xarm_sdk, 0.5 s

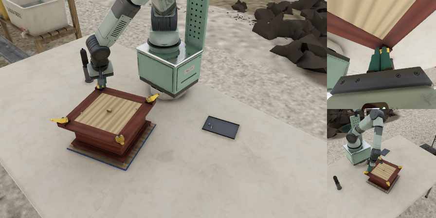R 352 -73 937, -15 -32 -94, 90 -43 1, 6. Camera 862 762 1583, -56 -52 -64, -68 73 0
arm.set_servo_cartesian([352.1, -72.9, 936.6, 179.7, 20.6, 64.4])
arm.set_gripper_position(54)

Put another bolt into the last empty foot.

arm.set_servo_cartesian([349.7, -74.1, 930.0, 179.7, 20.6, 64.4])
arm.set_gripper_position(0)
